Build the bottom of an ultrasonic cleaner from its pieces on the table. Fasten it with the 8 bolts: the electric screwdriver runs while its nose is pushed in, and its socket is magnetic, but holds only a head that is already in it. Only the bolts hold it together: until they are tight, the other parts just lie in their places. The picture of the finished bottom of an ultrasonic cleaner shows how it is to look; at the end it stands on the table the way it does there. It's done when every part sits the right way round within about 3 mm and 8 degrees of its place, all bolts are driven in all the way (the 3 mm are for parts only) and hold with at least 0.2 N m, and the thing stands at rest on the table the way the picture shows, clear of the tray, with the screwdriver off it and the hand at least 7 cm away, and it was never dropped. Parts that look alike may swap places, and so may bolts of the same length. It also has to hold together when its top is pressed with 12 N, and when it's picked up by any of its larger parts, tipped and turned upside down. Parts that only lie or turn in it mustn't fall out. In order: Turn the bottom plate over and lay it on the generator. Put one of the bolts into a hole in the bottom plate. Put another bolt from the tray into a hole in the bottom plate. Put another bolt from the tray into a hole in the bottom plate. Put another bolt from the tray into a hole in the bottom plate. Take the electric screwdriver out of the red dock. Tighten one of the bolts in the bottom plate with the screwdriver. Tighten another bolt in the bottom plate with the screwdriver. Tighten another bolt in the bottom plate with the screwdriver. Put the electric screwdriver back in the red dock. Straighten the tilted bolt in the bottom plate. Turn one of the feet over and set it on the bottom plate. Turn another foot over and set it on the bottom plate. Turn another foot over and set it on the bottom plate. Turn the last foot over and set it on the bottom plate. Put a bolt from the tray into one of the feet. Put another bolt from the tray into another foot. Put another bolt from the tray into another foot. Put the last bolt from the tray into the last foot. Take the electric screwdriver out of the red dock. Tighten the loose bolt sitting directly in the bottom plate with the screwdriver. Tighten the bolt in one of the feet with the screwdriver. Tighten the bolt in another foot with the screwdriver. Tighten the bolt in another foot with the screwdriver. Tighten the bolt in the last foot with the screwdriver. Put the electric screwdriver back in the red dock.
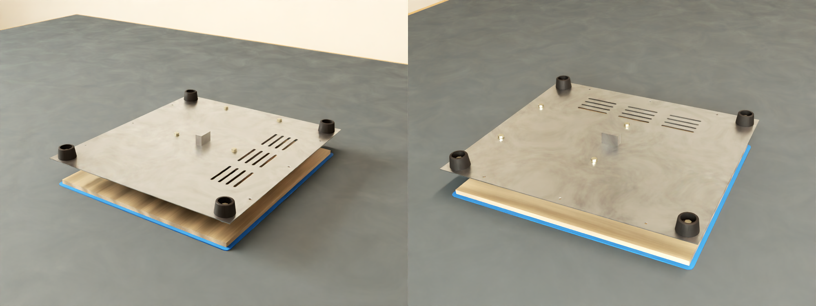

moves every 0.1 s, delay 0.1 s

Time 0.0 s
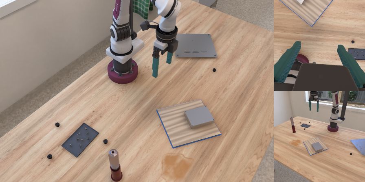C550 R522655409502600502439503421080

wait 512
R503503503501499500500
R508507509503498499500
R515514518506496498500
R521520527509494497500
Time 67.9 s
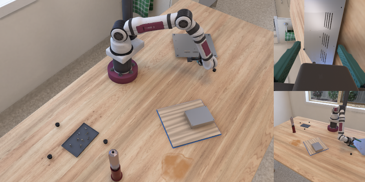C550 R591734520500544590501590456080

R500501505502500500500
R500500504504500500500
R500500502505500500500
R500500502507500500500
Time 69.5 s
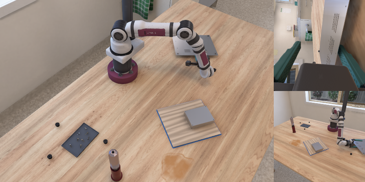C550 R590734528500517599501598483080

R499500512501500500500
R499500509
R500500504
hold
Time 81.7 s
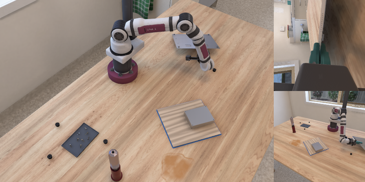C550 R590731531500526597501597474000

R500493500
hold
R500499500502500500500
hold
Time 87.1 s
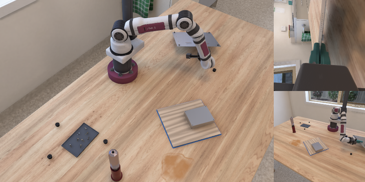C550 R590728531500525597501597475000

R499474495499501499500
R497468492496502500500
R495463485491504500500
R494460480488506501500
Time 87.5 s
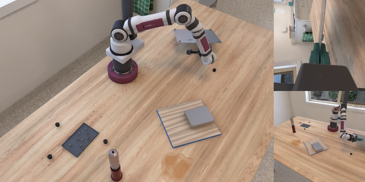C550 R589717529502530595500596470000

R494460478486508503500
R494463479486509506500
R495468481487510508500
R495473482489510510500
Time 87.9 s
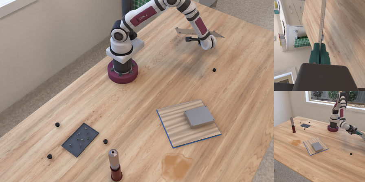C550 R587702521510548587492588453000

R495477483490511511500
R495479483491512511500
R496481485493514511500
R496483485493514511500
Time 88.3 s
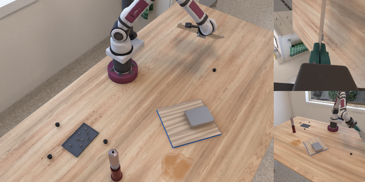C550 R584692514515564576470576442000

R496484485494514511500
R496485485494515510500
R497487485495516510500
R497488485496516510500
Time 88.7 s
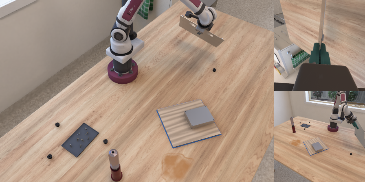C550 R581685508518574565447563443000

R497488485497516510500
R497489485497516510500
R497490485497517510500
R497491484498517509500
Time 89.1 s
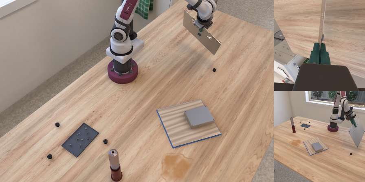C550 R580680502521581555426550454000

R498491485498517509500
R498492485499517508500
R498492485499518508500
R497493485500518508500
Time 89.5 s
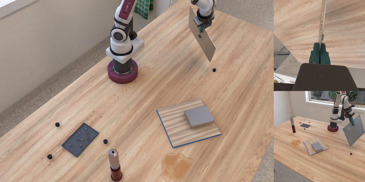C550 R578676496522586546410536476000

R497494484500518508500
R498495484501518507500
R498495483501518507500
R498495483501518507500
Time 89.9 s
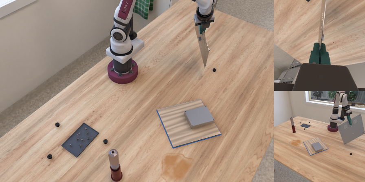C550 R577674491523589540403526498000

R498496483502518506500
R497497484502518506500
R497497484502518506500
R497498484503519506500
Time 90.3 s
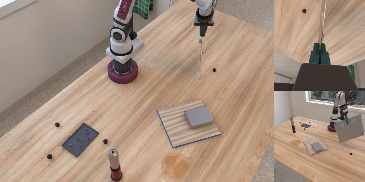C550 R576672484524590536404516524000

R497498483504519505500
R496499483504519505500
R497499483503518505500
R497499484503518505500
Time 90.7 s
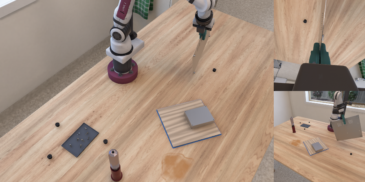C550 R575672478526591533414506550000

R497499484504519505500
R496499483504519505500
R496500482504518505500
R496500483504518505500
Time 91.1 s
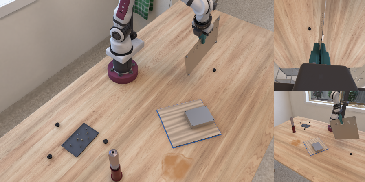C550 R574671471528591530432496574000

R497501483505519504500
R496502483505519504500
R496502483506518503500
R495502482506518503500
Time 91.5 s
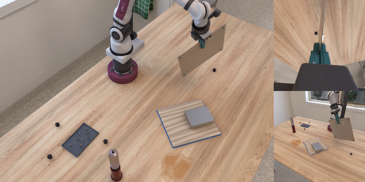C550 R573672464529591529452487587000

R495502482506518503500
R496502482507519503500
R496503482507518502500
R495504481508518502500
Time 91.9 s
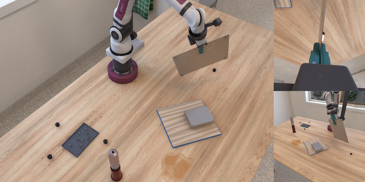C550 R572673457533590529478477595000

R494505481508517502500
R495506481509517501500
R494506482509517501500
R494507482509517501500
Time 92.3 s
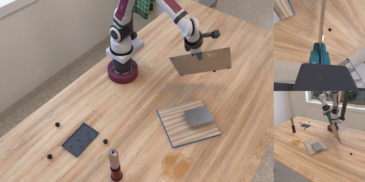C550 R570676448540586531505464593000

R494507482510517500500
R493509481511517499500
R493509480511516499500
R493510480511516499500
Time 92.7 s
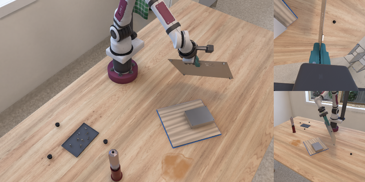C550 R568678440548582533525452584000

R493511481512515498500
R492511482513515497500
R492512481513514497500
R492514481513514496500
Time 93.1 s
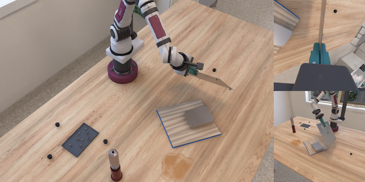C550 R564684431559573535541435564000

R493516480513513495500
R494517480514512494500
R493518481514511493500
R492519481514511492500
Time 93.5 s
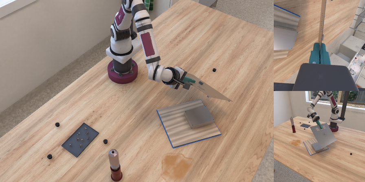C550 R561691422571560536545421542000

R491521480514511491500
R491524480513510490500
R492529479512509488500
R493533479510507486500
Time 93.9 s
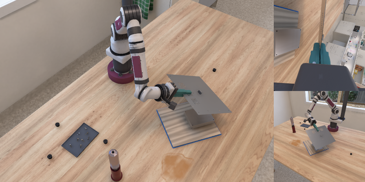C550 R557699414582545535540411522000

R493536480508506485500
R493537482506506486500
R495535486504505489500
R496532491502503494500
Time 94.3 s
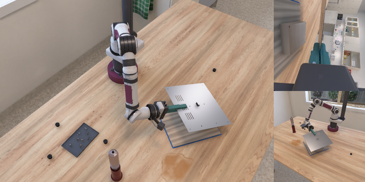C550 R553714406592522531521403507000

R498525496
R500518498500501499500
R501509499
hold
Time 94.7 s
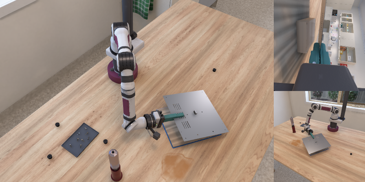C550 R552726403595516528516401505000

hold
hold
hold
R500499501500500499500
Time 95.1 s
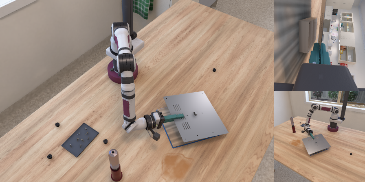C550 R552726403594517528516401505000

hold
hold
R500499500500500498500
hold
hold
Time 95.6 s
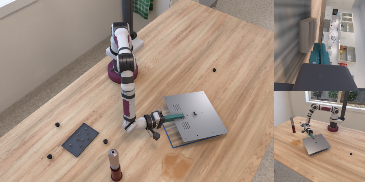C550 R552726403595517528516401506000

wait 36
R500500500
R500503499
R500505499
R500506500
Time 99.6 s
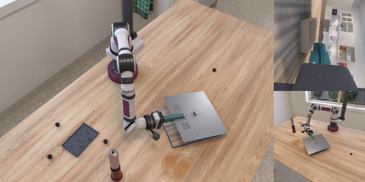C550 R552727403595516528515401506000

R500505500
R500504499
R500502499
hold
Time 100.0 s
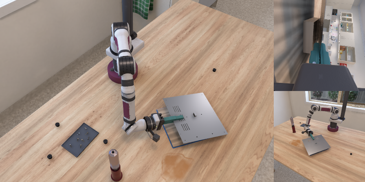C550 R552729403595516528515401506000

R500501500500500501514
R500500500500500501508
hold
hold
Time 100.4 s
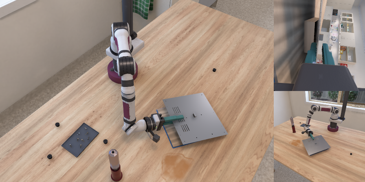C550 R552730403594517528516401505015

hold
hold
R500500500500500500508
hold
hold
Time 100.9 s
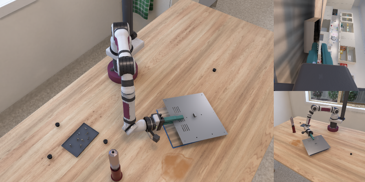C550 R552730403595517528516401505007

hold
R500500500500500500509
hold
R500500500500500500510
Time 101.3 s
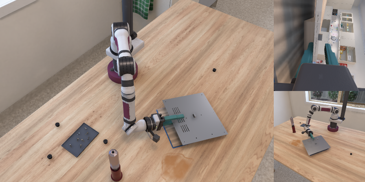C550 R552730403595517528516401505025

hold
hold
hold
R500500500500500500509
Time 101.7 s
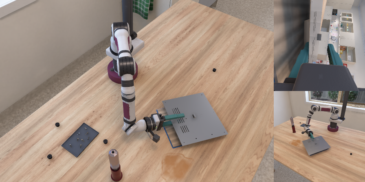C550 R552730403595516528516401505035

hold
R500499500500500500508
hold
R500500500500500500505
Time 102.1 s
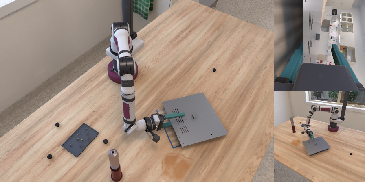C550 R552730403595516528515401506053

hold
R500500500500500500506
hold
hold
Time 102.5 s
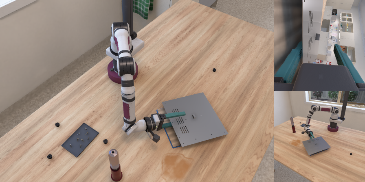C550 R552730403595516528515401505064

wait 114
R497500499
R489500497
R480501494
R471501491
R469501490
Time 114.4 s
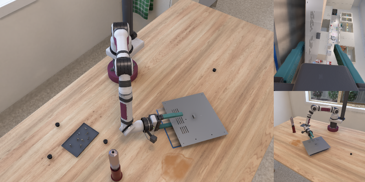C550 R546730401595516528515401506064

R474499491
R482497495499499500500
R491491499495496500500
R498487502491492500500
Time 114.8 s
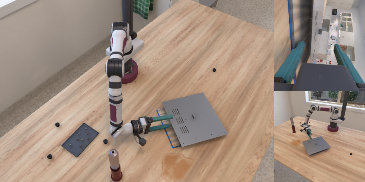C550 R537729398594516529515401507064

R501486505486487500500
R501487506482484499474
R500488506480482499500
R499490506479480499500
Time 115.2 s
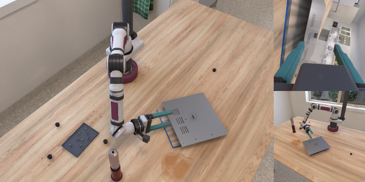C550 R537724400589523539513404527063

R499491505479480499500
R500492505480480498500
R502493505480479498500
R503493505481479498500
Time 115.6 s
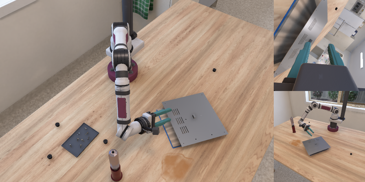C550 R537719403576536554500417556038

R504493505481479498500
R506493505481479497500
R507493505481479497500
R508493504482478497500
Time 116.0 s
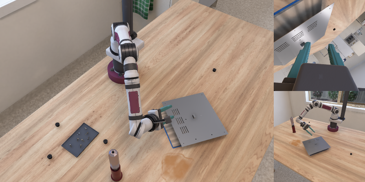C550 R539716405558552563475439575038

R509493503482478497500
R510493503482478497500
R510494503483478497500
R511495503483477497500
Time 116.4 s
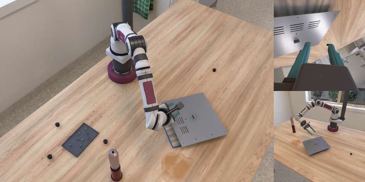C550 R543713407540567562448460576038

R512494502483477497500
R513494502483477497500
R514494502484477497500
R514495502484477497500
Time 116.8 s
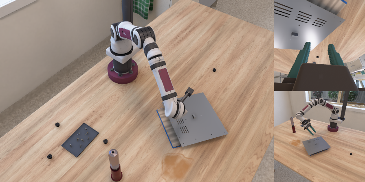C550 R548711409523580555424480562038

R513495501484477498500
R513495500483477498500
R514495500484477497500
R515495500484477497500
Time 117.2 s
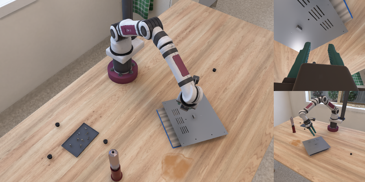C550 R553709409511590542408493540038

R516495499484476497500
R516494499484476498500
R516494499485476498500
R517494500485477497500
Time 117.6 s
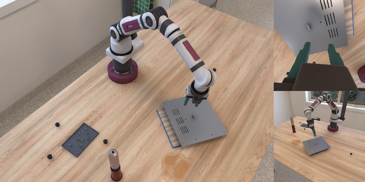C550 R559708409503597523400502507038

R517495500486479497500
R514498501488482498500
R510506501493488499500
R506511501496494499500
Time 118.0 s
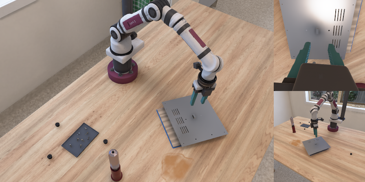C550 R565706409502600504403503476038

hold
hold
R500500500500500500500
hold
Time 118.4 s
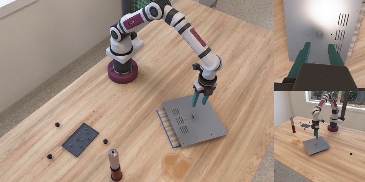C550 R567709409503600500404503471038

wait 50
R500501500
R500508500
R500518500
R499528500
R499534500
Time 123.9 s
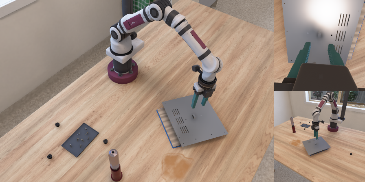C550 R567712409503600501404503471038

R499534500
R500531500
R500525500
R501519500
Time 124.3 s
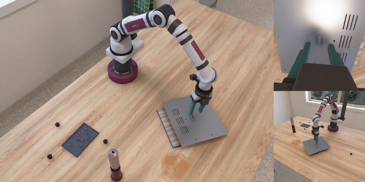C550 R566728409502600501404502471038

R500515500
R500512500
R499507500
R500503500
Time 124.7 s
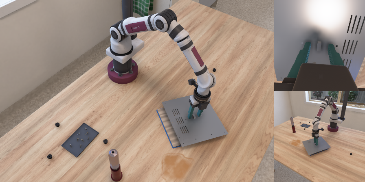C550 R566733409503600501404503471038

hold
R500500500500500500462
hold
hold
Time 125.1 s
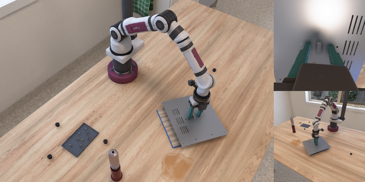C550 R566734409503600500404503471038

hold
hold
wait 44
R500498499
R500493500500499500500
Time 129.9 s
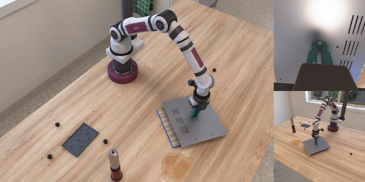C550 R566734409503600501404503471007

R500489500500496500500
R499490500500493500500
R499494499500490500500
R498496499500487500500
